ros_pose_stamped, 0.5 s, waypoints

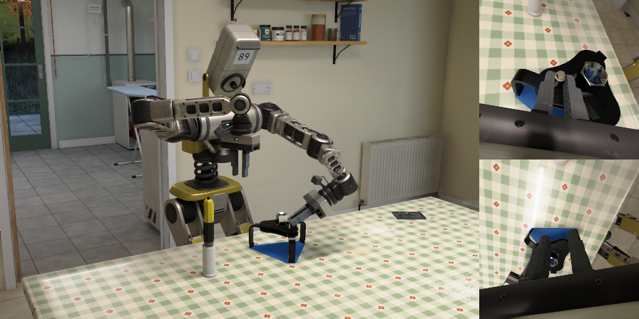R 438 -240 296, 0 0 -100, -95 -31 0, 24. L 495 -65 119, -41 -73 -55, -89 46 6, 14. Base. Camera 1661 -1254 703, -75 62 -23, 64 77 0
right_pose: {position: {x: 0.4384, y: -0.2399, z: 0.2965}, orientation: {x: 0.808, y: -0.589, z: 0.000, w: 0.000}}
right_gripper: {position: 0.0240}
left_pose: {position: {x: 0.4953, y: -0.0653, z: 0.1192}, orientation: {x: 0.470, y: -0.745, z: 0.224, w: 0.416}}
left_gripper: {position: 0.0135}
base: {forward: 0.0000, left: 0.0000, turn_left: 0.000}

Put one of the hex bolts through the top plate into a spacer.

right_pose: {position: {x: 0.4384, y: -0.2398, z: 0.2965}, orientation: {x: 0.808, y: -0.589, z: 0.000, w: 0.001}}
left_pose: {position: {x: 0.4954, y: -0.0652, z: 0.1116}, orientation: {x: 0.470, y: -0.743, z: 0.224, w: 0.420}}
left_gripper: {position: 0.0128}
